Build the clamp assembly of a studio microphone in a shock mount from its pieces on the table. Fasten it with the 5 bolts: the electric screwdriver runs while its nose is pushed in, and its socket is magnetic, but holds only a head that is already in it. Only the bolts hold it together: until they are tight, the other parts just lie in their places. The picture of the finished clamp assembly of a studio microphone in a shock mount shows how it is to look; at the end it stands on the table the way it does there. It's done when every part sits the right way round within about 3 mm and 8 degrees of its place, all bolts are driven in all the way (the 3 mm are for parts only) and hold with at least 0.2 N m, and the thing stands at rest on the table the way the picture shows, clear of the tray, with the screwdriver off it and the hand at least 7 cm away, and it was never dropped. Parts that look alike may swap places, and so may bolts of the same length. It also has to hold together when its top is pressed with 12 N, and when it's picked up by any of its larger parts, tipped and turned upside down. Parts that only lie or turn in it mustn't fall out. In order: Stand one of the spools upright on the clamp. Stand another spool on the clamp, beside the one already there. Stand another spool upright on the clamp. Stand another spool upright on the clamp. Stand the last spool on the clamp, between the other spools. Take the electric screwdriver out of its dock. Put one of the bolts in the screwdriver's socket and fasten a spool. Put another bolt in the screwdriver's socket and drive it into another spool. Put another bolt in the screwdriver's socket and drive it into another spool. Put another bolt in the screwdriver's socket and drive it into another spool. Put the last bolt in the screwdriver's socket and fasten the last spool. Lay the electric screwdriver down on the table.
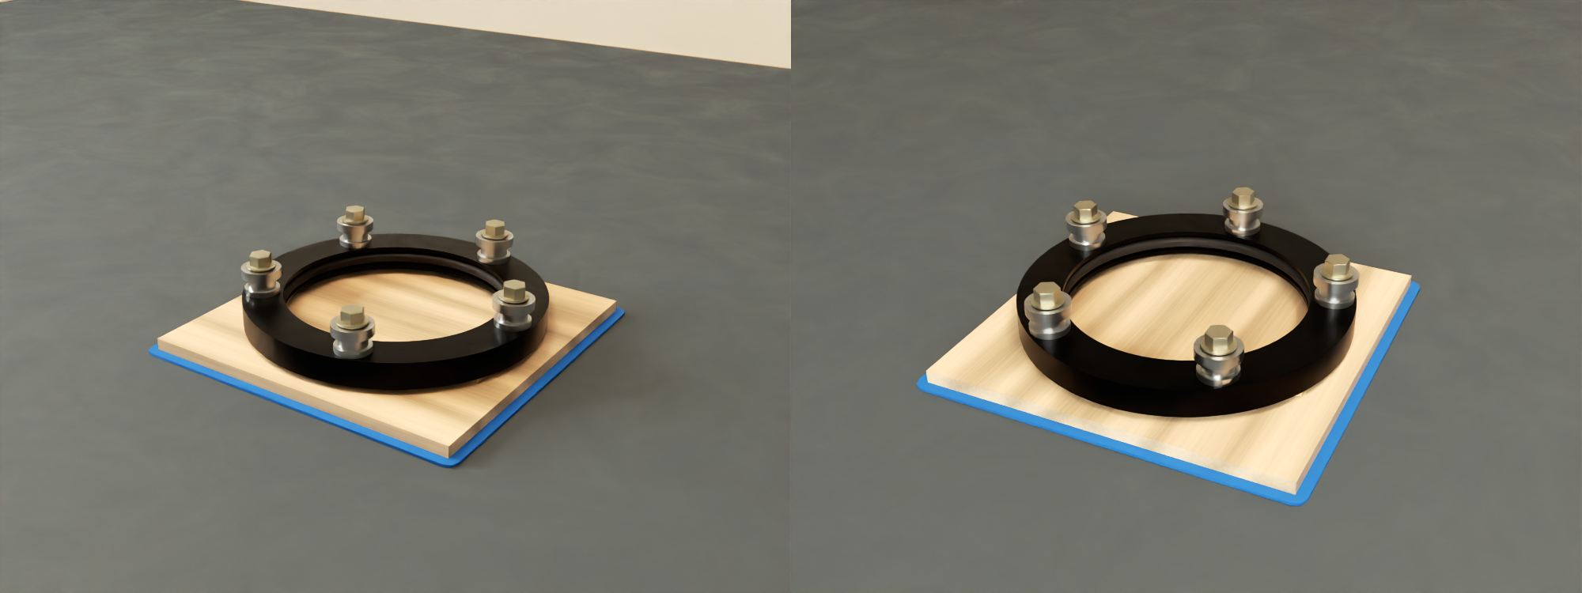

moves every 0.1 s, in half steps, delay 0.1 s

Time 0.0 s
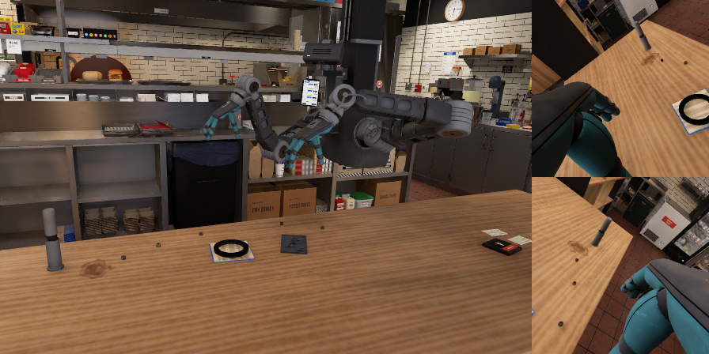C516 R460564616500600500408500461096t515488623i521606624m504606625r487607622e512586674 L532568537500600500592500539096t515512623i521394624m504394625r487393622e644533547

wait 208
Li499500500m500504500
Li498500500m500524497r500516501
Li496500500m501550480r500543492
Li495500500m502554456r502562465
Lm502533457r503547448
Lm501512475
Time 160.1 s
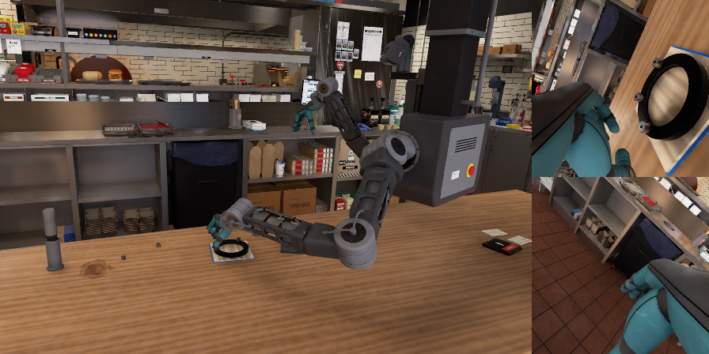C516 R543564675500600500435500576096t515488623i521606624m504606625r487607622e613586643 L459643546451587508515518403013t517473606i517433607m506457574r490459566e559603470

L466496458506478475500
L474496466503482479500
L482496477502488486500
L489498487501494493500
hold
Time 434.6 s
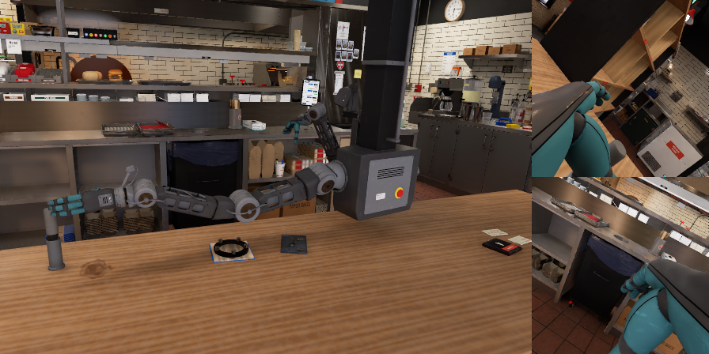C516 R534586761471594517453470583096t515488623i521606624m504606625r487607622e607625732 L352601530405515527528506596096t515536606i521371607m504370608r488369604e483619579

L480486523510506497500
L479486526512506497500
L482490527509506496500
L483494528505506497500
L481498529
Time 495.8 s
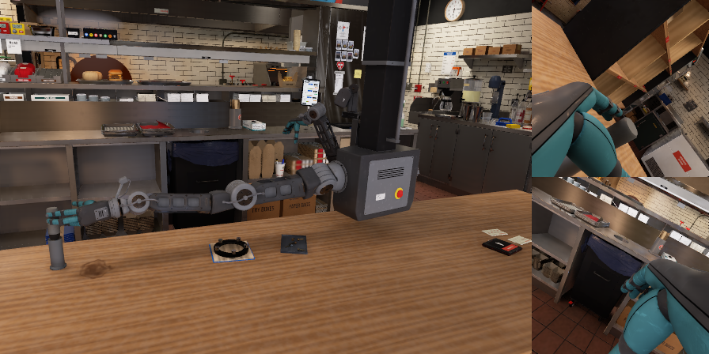C516 R534586761471594517453470583096t515488623i521606624m504606625r487607622e607625732 L346612532402509518518495598096t515511623i524397625m506394625r490459565e481611581

hold
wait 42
L501500497
hold
L502500495
hold
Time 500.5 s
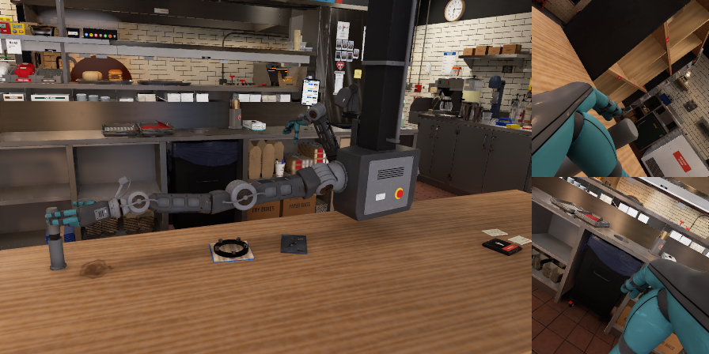C516 R534586761471594517453470583096t515488623i521606624m504606625r487607622e607625732 L346612532402509518518495598096t515512623i524394624m506394625r490460566e481611581

L503500496
L504500498
L506498499
L508494498
L512490497
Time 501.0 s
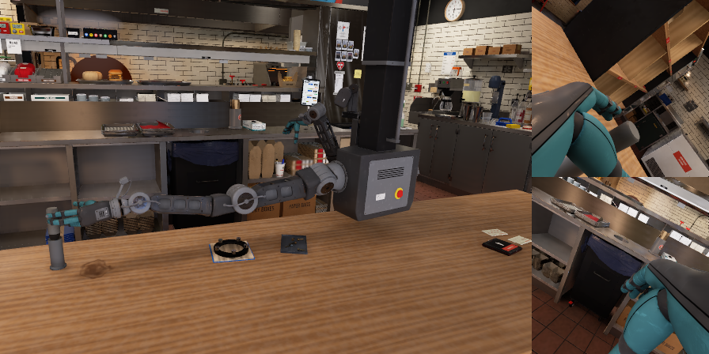C516 R534586761471594517453470583096t515488623i521606624m504606625r487607622e607625732 L347612531402509518518495598096t515512623i524394624m506394625r490460566e481614580

L513488496
L515488495
L513490496
L510494497
L504496500
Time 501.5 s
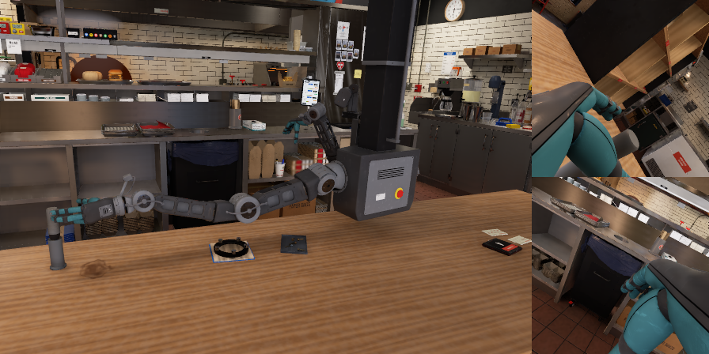C516 R534586761471594517453470583096t515488623i521606624m504606625r487607622e607625732 L351609530402509518518495598096t515512623i524394624m506394625r490460566e484622579

hold
hold
L500500500
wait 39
Lt500504499i499495498m500498499r500500501
Lt500512495i499486493m500491496r499498517
Lt500518489i498483489m499483489r497471544
Lt501519485i498485488m498482487r496434544
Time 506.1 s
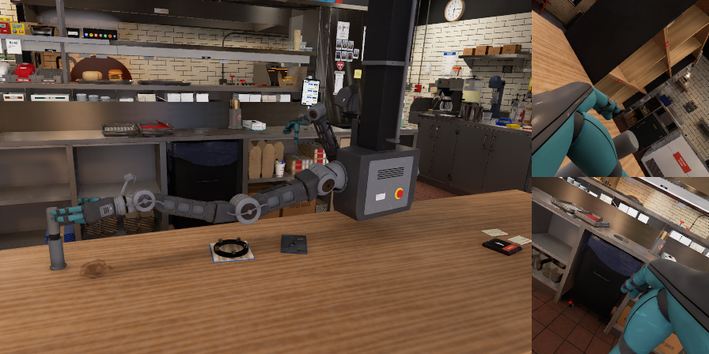C516 R534586761471594517453470583096t515488623i521606624m504606625r487607622e607625732 L351609530402509518518495598096t515520620i523386621m506388622r490460578e484623579

Lt499513489i498488489m498489491r496419520
Lt500506494i499492492m499492493r501443497
Lt500502498r502475491
Lr501488493
Lt500500499
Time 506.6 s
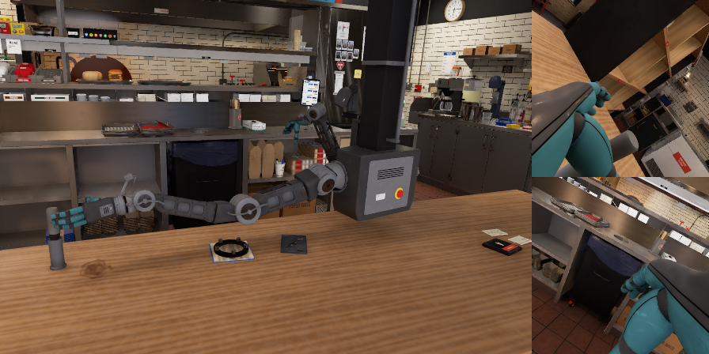C516 R534586761471594517453470583096t515488623i521606624m504606625r487607622e607625732 L351609530402509518518495598096t515536607i521371607m504371609r488376609e484623578

Lm500499500
L498502501r500499499
L497502504500502500500
L495504507501504502500
L493508512501504502500
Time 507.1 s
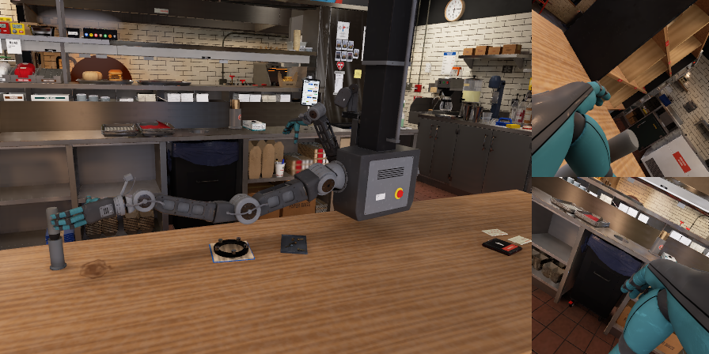C516 R534586761471594517453470583096t515488623i521606624m504606625r487607622e607625732 L350609530402509519519495598096t515536606i521370607m504369608r487369604e484623578

L489510514500506500500
L486510516500506500500
L484508517501506502500
L486510516501506502500
L488508512500506500500
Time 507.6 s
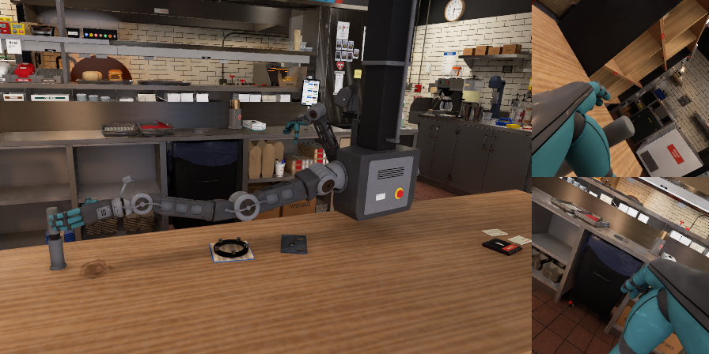C516 R534586761471594517453470583096t515488623i521606624m504606625r487607622e607625732 L347611534403507524524494597096t515536606i521370607m504369608r487369604e483620579

L489506510500504500500
L492506506
L493504503
L495504503
L497502499e493458508
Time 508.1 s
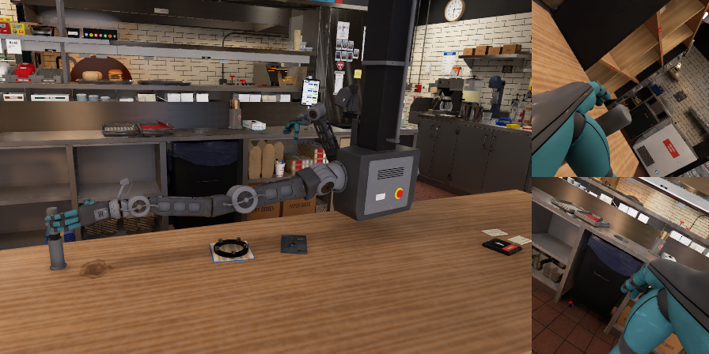C516 R534586761471594517453470583096t515488623i521606624m504606625r487607622e607625732 L345613537404507527526494596096t515536606i521370607m504369608r487369604e481613580

hold
hold
hold
hold
hold
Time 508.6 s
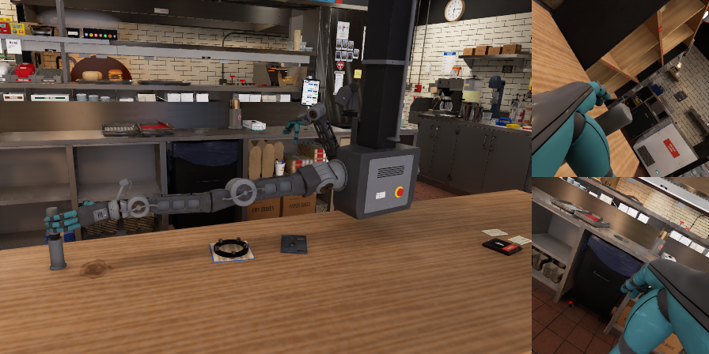C516 R534586761471594517453470583096t515488623i521606624m504606625r487607622e608625732 L344614537404507527526494596096t515536606i521370607m504369608r487369604e480608581

Le497486504
hold
hold
hold
hold
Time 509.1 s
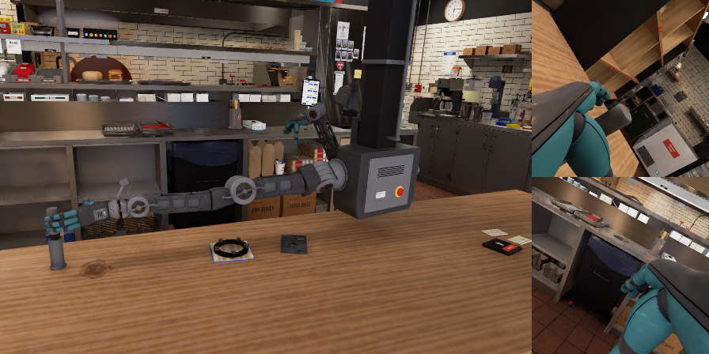C516 R534586761471594517453470583096t515488623i521606624m504606625r487607622e608625732 L344614537404507527526494596096t515536606i521370607m504369608r487369604e480606582

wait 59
Lt500497504i500505505m500506505r500505504
Lt500489510i500512510m500513510r500512510
Lt500489509i500513510m500513510
Lt500490507i500514510m500513509r500511509
Lt500493504i500513508m500512508r500512508
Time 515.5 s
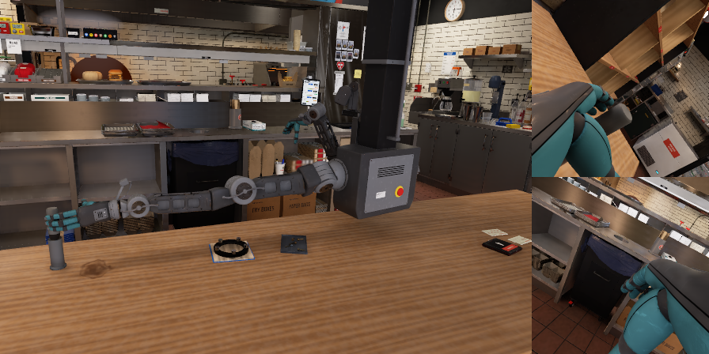C516 R534586761471594517453470583096t515488623i521606624m504606625r487607622e608625732 L344614537404507527526494596096t515528614i521380616m504380617r487379613e480606582

Li500513507m500504502r500513507
Lt500496502i500501500m500499498r500500499
Lt500495503
Lt500492504
Lt500491504
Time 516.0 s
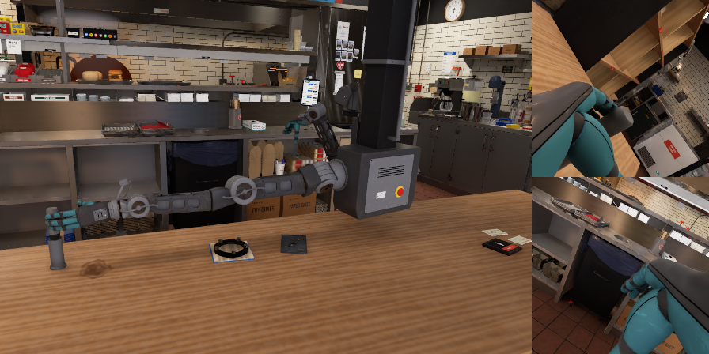C516 R534586761471594517453470583096t515488623i521606624m504606625r487607622e608625732 L345614536404507526526495596096t515519620i521387621m504385620r487385617e480606582

Lt500489504
Lt500489502i500502501
hold
hold
Lt500502500
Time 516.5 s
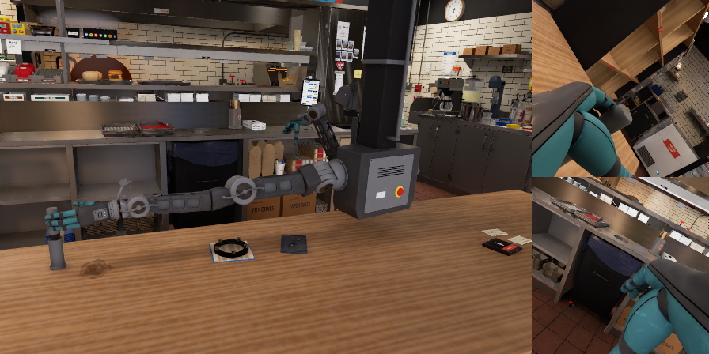C516 R534586761471594517453470583096t515488623i521606624m504606625r487607622e608625732 L344614537404507527526494596096t515502625i521386620m504384619r487383616e480606582

Lt500504500
Lt500503500
Lt500499500
Lt500497500
hold
Lt500501500
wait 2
Lt500510497i500504502r501500500
Lt500504499i500507503m500502501r500501500
Lt500494500i500511504m500504501r500502501
Lt501484502i500514504m500506501
Li500513504m500505501
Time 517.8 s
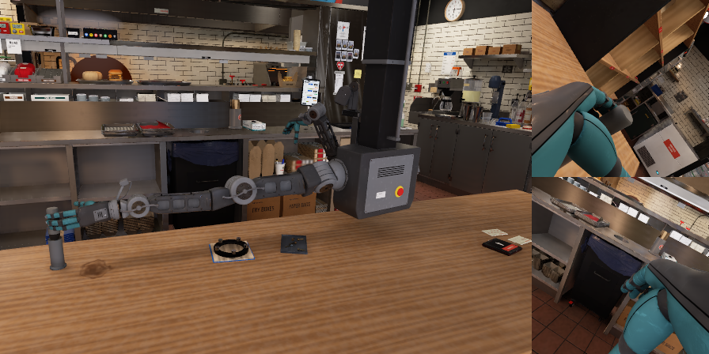C516 R534586761471594517453470583096t515488623i521606624m504606625r487607622e608625732 L345614536404507526526494596096t515505624i521389621m504386620r487385616e480606582

Lt500492501r500502501
hold
hold
Lr500501501
Lt500492502i499516505m500509504
Lr500501501
